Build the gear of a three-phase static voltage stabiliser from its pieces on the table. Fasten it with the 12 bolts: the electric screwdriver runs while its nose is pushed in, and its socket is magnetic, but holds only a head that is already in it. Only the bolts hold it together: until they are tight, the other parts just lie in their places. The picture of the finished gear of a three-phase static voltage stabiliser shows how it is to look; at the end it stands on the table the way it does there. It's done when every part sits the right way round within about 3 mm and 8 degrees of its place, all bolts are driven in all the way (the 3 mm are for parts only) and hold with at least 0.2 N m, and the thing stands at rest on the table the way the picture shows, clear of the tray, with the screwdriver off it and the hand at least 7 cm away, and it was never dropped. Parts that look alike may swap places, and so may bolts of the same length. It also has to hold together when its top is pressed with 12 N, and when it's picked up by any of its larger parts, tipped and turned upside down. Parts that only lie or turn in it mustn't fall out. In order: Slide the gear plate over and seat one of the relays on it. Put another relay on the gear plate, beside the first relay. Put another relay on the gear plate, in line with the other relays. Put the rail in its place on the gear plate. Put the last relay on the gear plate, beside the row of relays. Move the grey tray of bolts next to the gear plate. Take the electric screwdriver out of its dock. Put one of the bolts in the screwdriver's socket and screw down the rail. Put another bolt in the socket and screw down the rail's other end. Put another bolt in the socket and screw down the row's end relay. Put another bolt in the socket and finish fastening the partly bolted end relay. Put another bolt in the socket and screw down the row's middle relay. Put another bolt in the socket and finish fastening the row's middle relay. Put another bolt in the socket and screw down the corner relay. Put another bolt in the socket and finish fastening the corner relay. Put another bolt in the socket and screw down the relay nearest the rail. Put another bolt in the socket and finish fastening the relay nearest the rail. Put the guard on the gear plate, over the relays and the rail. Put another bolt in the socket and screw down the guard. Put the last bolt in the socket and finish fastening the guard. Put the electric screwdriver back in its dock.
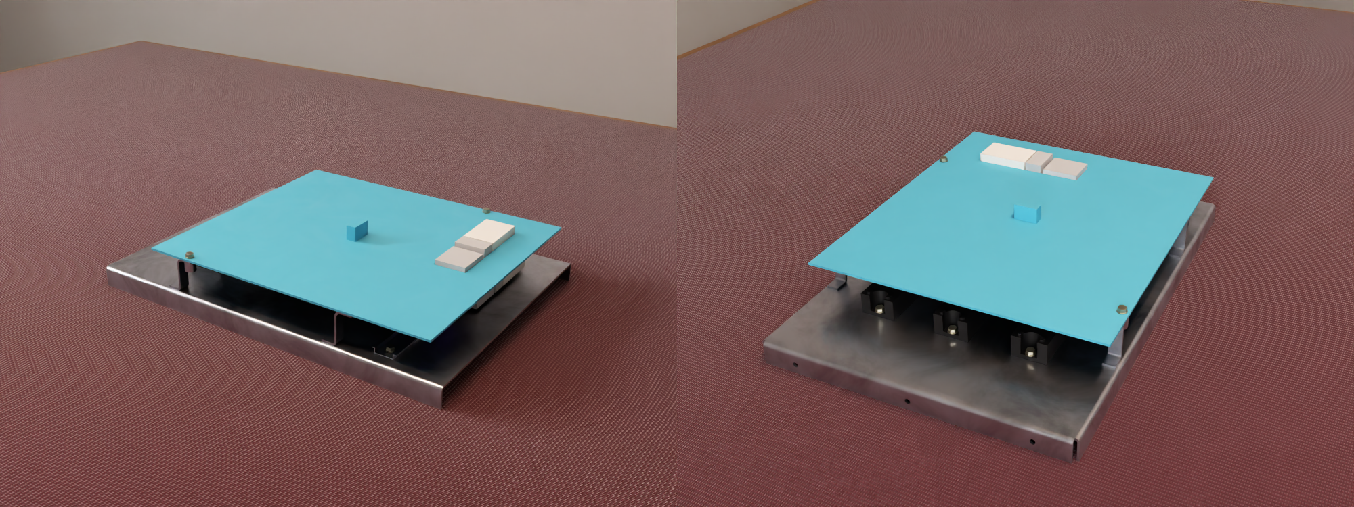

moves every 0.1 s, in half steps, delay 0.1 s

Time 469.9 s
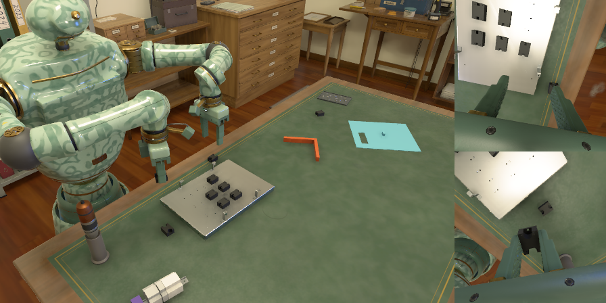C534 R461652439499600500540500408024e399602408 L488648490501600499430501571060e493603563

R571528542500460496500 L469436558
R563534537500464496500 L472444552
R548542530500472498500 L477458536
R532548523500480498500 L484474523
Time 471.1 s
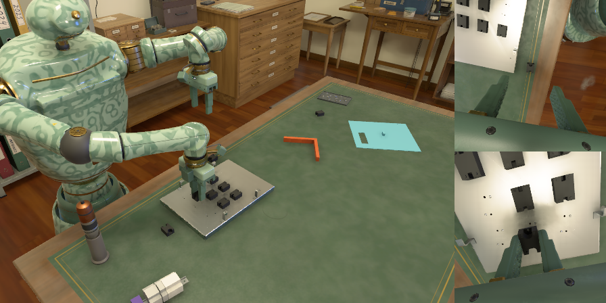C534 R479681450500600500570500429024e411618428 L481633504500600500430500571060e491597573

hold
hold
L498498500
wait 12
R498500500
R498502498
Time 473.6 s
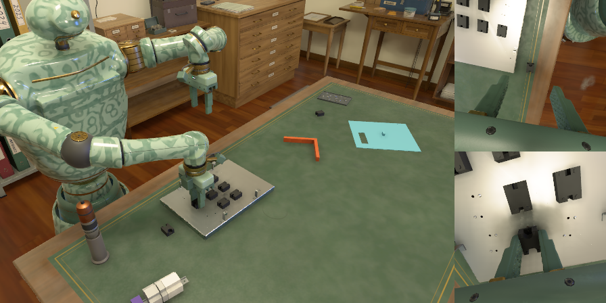C534 R479687449500600500569500428024e411621429 L481633504500600500430500571060e491597573

hold
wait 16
R502508500
R504506500
hold
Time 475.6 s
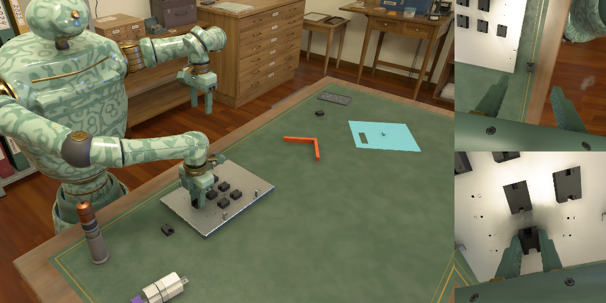C534 R479687449500600500569500428024e411621429 L481633504500600500430500571060e491597573

R502506502
R502504500
hold
hold
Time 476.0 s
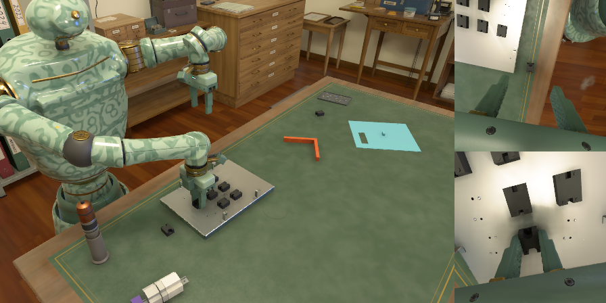C534 R479687450499600500569500428024e411621430 L481633504500600500430500571060e491597573

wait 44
R500502500500500500515 L500500500
R500502500500500500512 L502508502
R500500500 L504520506
R500488500 L507536513500496500500
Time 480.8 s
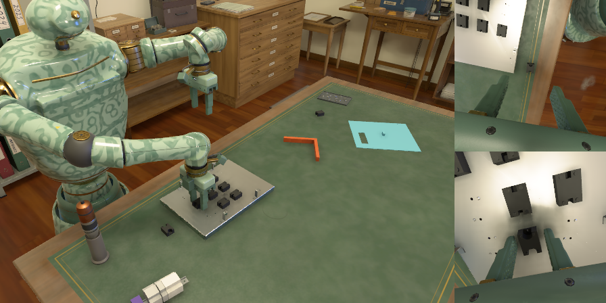C534 R480688449499600500570501428036e411621430 L482635505500600500430500571060e490598574

R500476502 L509552519500494500500
R498456502 L512566521500494500500e494542528
R496434502 L514576523500494500500
R498422504 L514582523500494500500
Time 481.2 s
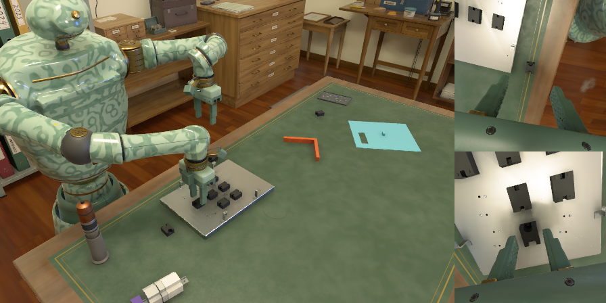C534 R479678450500600500569500428036e411616427 L485650509500600500427499568060e489606580

R498420504500500500505 L516582525500494500500
R490422497 L514578523500494500500
R481428486500500500503 L511570517500494500500
R466442477 L507550511498494498500
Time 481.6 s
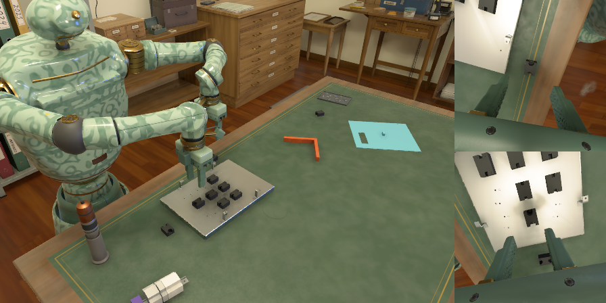C534 R477661449500600499569499428044e410605423 L488667514499600501424499564060e487613586

R450454472500500502508 L503532508
R437464463e455486432 L502514504
R427470456500500500506 L500504502
R420474451
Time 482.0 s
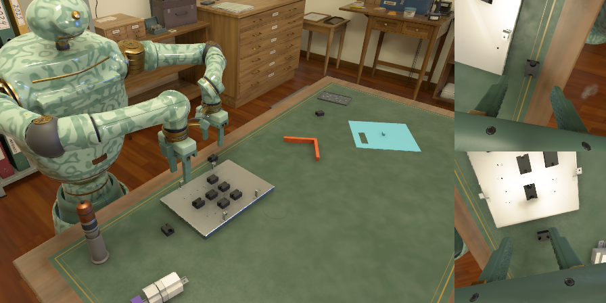C534 R464653441501600499570499428058e400601408 L489672515500600500423500563060e486615587

R416472451
R415472453
R415472453
R413474453
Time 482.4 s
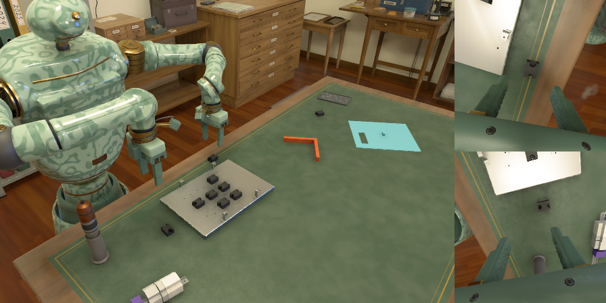C534 R446647431501600499570499428058e383598394 L488672515500600500423500563060e486615587

R412474453502500502505
R413474453
R417472453500500502500
R415472453500500502497
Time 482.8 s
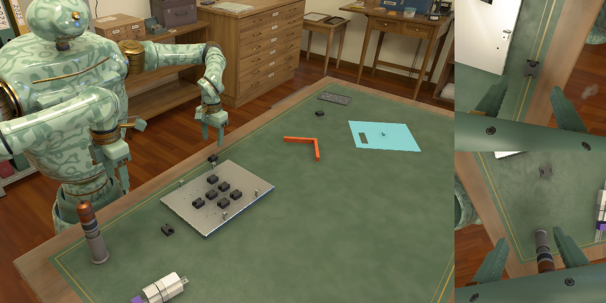C534 R427641420501600500570499428063e364595386 L488672515500600500423500563060e486615587

R413470453
R415470453
R425474456
R443482465
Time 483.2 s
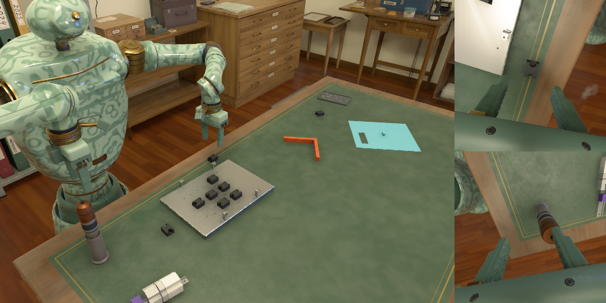C534 R409634410501600500570499428060e343592383 L488672515500600500423500563060e486615587

R462490477
R479496488
hold
hold
